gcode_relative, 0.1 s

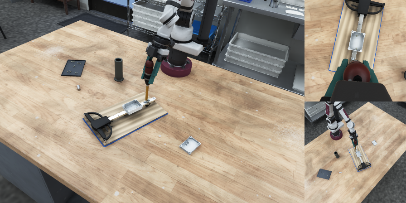R 363 21 912, 35 -10 -93, -27 -96 0, 32. Camera 1030 378 1448, -68 -33 -66, -50 86 8

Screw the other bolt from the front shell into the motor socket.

G91 G1 X0.0 Y-0.1 Z1.6 A0.1 B-0.1 C0.8 S0.1
